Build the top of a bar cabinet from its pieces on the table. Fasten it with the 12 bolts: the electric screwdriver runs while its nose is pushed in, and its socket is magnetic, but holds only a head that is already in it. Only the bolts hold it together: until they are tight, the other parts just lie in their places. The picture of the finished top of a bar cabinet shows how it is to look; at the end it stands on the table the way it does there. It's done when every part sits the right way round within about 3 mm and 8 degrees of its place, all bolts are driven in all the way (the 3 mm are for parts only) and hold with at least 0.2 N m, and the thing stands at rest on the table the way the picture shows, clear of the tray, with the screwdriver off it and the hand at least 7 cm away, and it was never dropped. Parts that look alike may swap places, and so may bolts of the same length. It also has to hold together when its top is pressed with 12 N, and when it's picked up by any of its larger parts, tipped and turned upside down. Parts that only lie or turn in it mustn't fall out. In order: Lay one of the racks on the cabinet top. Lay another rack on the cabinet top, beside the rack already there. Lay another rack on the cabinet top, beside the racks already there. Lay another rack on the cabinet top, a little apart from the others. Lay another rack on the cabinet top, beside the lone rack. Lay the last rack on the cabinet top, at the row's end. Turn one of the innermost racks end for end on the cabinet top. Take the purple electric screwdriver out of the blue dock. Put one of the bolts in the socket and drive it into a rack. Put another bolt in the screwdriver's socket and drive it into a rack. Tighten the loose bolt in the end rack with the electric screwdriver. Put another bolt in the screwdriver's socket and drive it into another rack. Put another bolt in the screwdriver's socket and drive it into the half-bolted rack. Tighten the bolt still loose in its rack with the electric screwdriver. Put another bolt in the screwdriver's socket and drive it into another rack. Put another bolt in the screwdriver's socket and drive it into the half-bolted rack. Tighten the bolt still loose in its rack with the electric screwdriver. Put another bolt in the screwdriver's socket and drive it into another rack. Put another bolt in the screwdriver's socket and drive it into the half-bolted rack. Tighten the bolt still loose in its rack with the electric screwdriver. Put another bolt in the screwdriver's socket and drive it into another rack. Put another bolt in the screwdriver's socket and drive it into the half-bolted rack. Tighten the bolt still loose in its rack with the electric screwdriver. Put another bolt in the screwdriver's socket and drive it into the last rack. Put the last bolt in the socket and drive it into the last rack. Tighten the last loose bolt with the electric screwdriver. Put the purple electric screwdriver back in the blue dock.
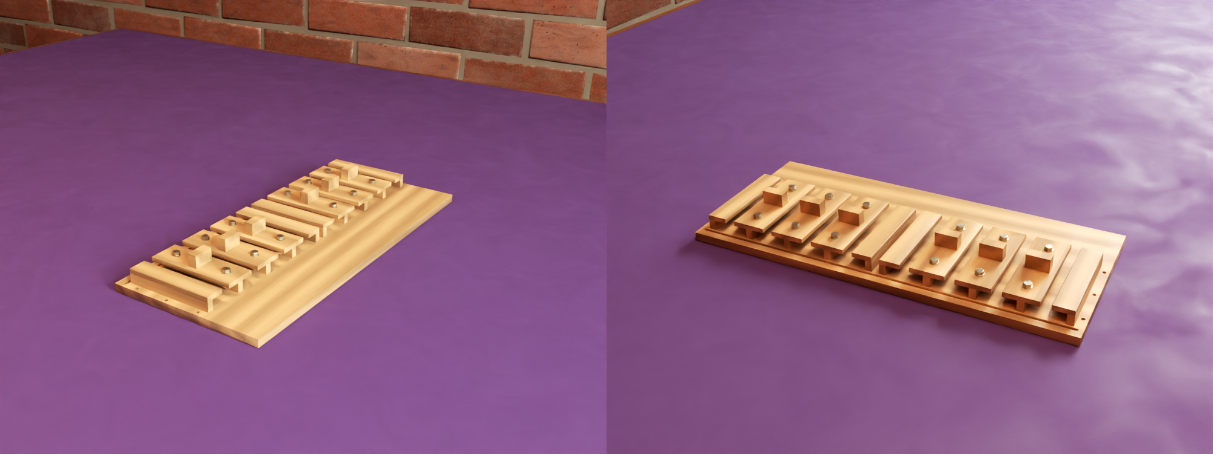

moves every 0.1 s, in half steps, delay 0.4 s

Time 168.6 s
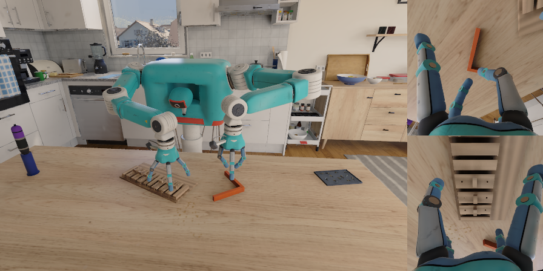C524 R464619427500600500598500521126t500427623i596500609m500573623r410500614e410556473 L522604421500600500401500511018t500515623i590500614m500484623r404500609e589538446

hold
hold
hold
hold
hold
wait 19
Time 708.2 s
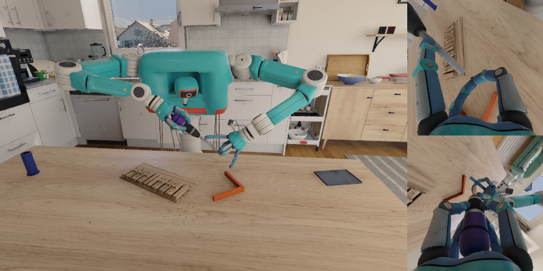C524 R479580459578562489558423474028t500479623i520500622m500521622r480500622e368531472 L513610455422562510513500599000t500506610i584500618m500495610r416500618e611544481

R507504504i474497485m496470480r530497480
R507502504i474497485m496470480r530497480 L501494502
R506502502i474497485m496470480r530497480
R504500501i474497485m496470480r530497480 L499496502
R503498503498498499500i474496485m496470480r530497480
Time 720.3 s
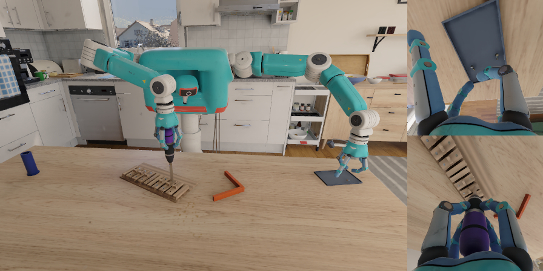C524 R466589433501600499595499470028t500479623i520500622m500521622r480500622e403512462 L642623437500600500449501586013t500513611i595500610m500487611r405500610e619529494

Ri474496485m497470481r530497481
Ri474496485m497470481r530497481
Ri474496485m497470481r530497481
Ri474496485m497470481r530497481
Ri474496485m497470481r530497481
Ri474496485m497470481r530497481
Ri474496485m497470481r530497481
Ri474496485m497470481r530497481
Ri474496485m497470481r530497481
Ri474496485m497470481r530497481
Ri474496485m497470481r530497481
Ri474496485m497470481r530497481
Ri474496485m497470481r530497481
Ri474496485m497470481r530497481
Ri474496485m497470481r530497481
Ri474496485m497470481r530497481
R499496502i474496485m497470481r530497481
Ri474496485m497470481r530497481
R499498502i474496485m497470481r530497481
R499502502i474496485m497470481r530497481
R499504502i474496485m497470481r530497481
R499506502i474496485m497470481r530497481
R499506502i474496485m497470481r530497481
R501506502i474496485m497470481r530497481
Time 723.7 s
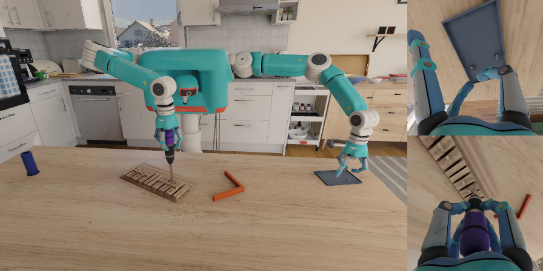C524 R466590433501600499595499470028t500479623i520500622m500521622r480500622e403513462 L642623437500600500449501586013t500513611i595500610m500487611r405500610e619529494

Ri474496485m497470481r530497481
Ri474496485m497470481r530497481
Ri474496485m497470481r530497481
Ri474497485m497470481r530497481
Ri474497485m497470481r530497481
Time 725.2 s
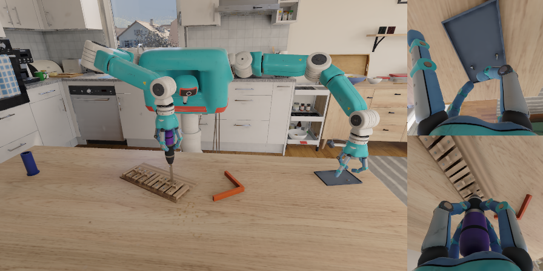C524 R466590433501600499595499470028t500479623i520500622m500521622r480500622e403513462 L642623437500600500449501586013t500513611i595500610m500487611r405500610e619529494

Ri474497485m497470481r530497481
Ri474497485m497470481r530497481
R499502502i474497485m497470481r530497481
R499504502i474497485m497470481r530497481
R499506502i474497485m497470481r530497481
Ri474497485m497470481r530497481
R499506502i474497485m497470481r530497481
Ri474497485m497470481r530497481
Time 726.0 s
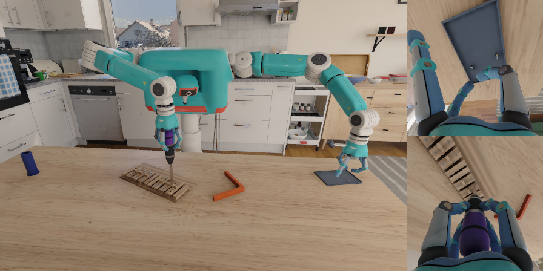C524 R466590433501600499595499470028t500479623i520500622m500521622r480500622e403513462 L642623437500600500449501586013t500513611i595500610m500487611r405500610e619529494

Ri474497485m497470481r530497481
Ri474497485m497470481r530497481
Ri474497485m497470481r530497481
Ri474497485m497470481r530497481
R499506504i474497485m497470481r530497481
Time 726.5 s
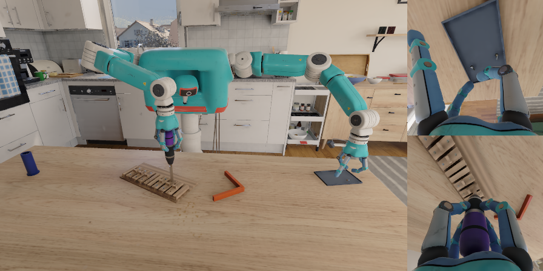C524 R466591433501600499595499470028t500479623i520500622m500521622r480500622e403513462 L642623437500600500449501586013t500513611i595500610m500487611r405500610e619529494

Ri474497485m497470481r530497481
Ri474497485m497470481r530497481
R499504502i474497485m497470481r530497481
Ri474497485m497470481r530497481
Ri474497485m497470481r530497481
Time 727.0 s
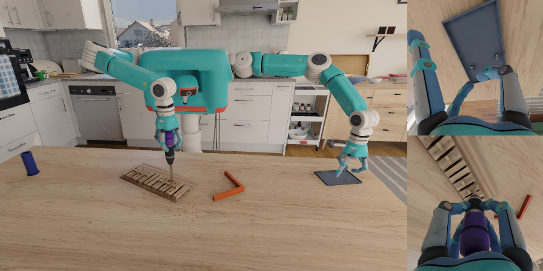C524 R466591433501600499595499470028t500479623i520500622m500521622r480500622e403514462 L642623437500600500449501586013t500513611i595500610m500487611r405500610e619529494

Ri474497485m497470481r530497481
Ri474497485m497470481r530497481
Ri474497485m497469481r530497481
Ri474497485m497469481r530497481
Ri474497485m497469481r530497481
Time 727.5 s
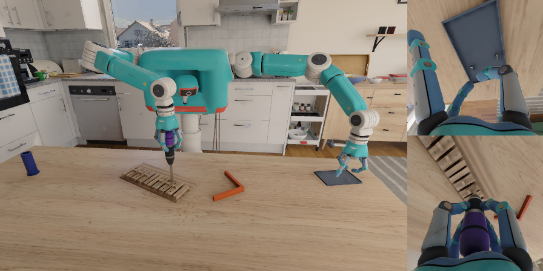C524 R466591433501600499595499470028t500479623i520500622m500521622r480500622e403514462 L642623437500600500449501586013t500513611i595500610m500487611r405500610e619529494

Ri474497485m497470481r530497481
Ri474497485m497470481r530497481
Ri474497485m497469481r530497481
Ri474497485m497469481r530497481
Ri474497485m497469481r530497481
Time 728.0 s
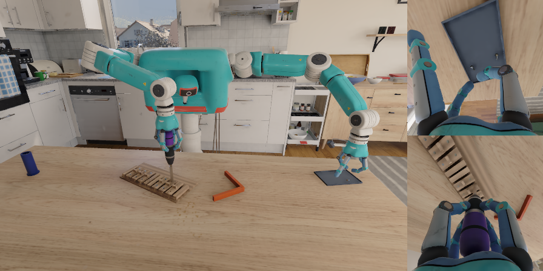C524 R466591433501600499595499470028t500479623i520500622m500521622r480500622e403514462 L642623437500600500449501586013t500513611i595500610m500487611r405500610e619529494

R499502502i474497485m497469481r530497481
R499500502i474497485m497469481r530497481
R499498502i474497485m497469481r530497481
R499496502i474497486m497469481r530497481
R499496502i474497486m497469481r530497481
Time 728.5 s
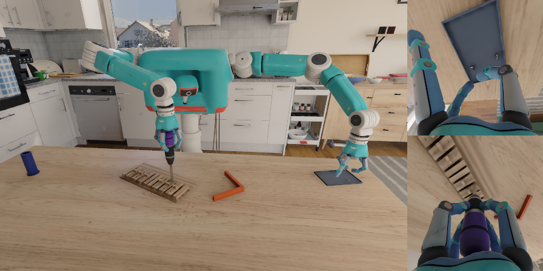C524 R466591433501600499595499470028t500479623i520500622m500521622r480500622e403514462 L642623437500600500449501586013t500513611i595500610m500487611r405500610e619529494

R499496502i474497485m497469481r530497481
Ri474497485m497470481r530497481
Ri474497485m497470481r530497481
Ri474497485m497470481r530497481
Ri474497485m497469481r530497481
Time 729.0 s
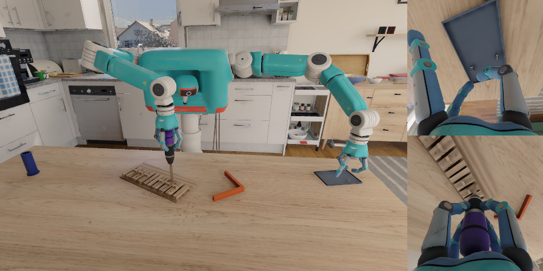C524 R466590433501600499595499470029t500479623i520500622m500521622r480500622e403513462 L642623437500600500449501586013t500513611i595500610m500487611r405500610e619529494

Ri474497485m497469481r530497481
Rt499519489i480496490m496475486r524497487
Rt500515492i487496494m496481491r518497491
Rt500512494i491497497m496486494r514497494
Rt500510496i495497499m496489496r511497496
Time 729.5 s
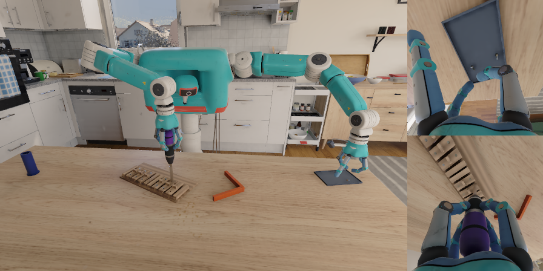C524 R466590434501600499595499470029t500479623i520500622m500521622r480500622e403513462 L642623437500600500449501586013t500513611i595500610m500487611r405500610e619529494

Rt500509497i496497499m497491497r508497497
R500500500t500508497i497498499m497492497r507497497
Rt500507498i497498499m498493498r506497498
R499504502t500506498i498498499m498494498r505497498
R499506502i498498499m498494498r505498498
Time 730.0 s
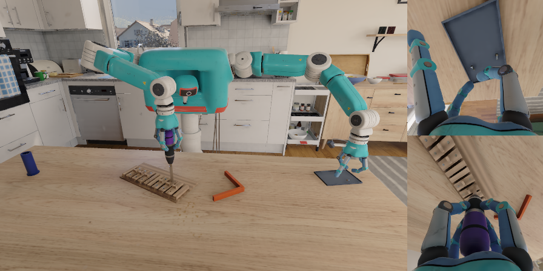C524 R466590434501600499595499470030t500479623i521500623m500522622r479500623e403513462 L642623437500600500449501586013t500513611i595500610m500487611r405500610e619529494

R499506502i498498499m498495498r505498498
R500506500t500505498i498498500m498495499r504498499
R502506501i496499499m498494498r504498499
Ri496499499m499494498r504498499
R499502502i495499499m499494498r504498499
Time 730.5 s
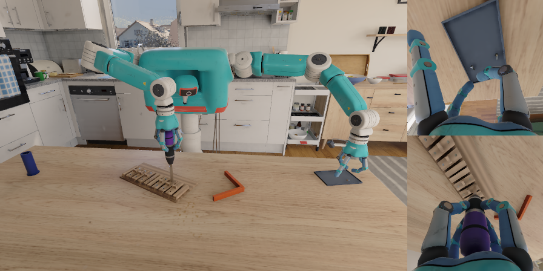C524 R466591433501600499595499470031t500478623i523500623m500523623r479500623e403514462 L642623437500600500449501586013t500513611i595500610m500487611r405500610e619529494

Ri495499499m499493498r504498499
Ri495499499m499493498r504499499
Rm499493498r504499499
Rm499493498r504499499
Rt500509496i486499494m499484493r511498495
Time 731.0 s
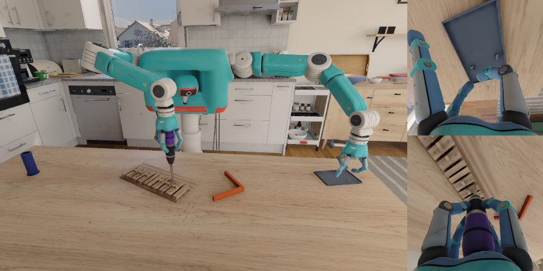C524 R466592433501600499595499470031t500479623i524500623m500524623r479500623e403514462 L642623437500600500449501586013t500513611i595500610m500487611r405500610e619529494

Rt500516492i475499487m499473486r522498489
Rt500522487i467499479m499465478r530499481
Ri467499480m499465478r529499482
Rt500521488i467499480m499466478r528499482
Rr528499483
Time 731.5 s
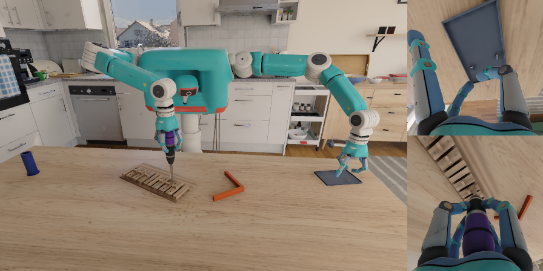C524 R466592433501600499595499470031t500480622i523500623m500524623r479500623e403514462 L642623437500600500449501586013t500513611i595500610m500487611r405500610e619529494

Rm500466479r528499483
Rr528499483
hold
Rt500520489
hold
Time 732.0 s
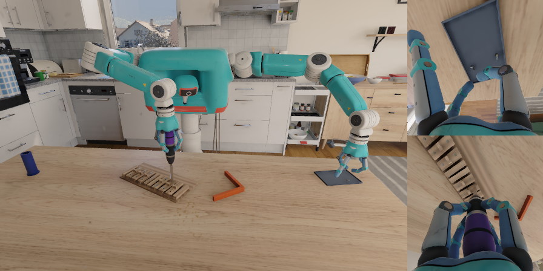C524 R466592433501600499595499470029t500481622i523500622m500523622r481500622e403514462 L642623437500600500449501586013t500513611i595500610m500487611r405500610e619529494

hold
hold
Ri467501479m501467479
Ri467501479m501467479
Ri467501479m501466479r528501483
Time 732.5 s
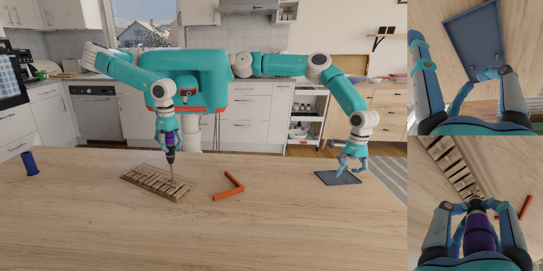C524 R466592433501600499595499470029t500481622i523500622m500523622r481500622e403514462 L642623437500600500449501586013t500513611i595500610m500487611r405500610e619529494

Ri467501479m501466479r528501483
Ri467501479m501466479r528501483
Ri467501479m501466479r528501483
Ri467502479m502466479r528501483
Ri467502479m502466479r528501483
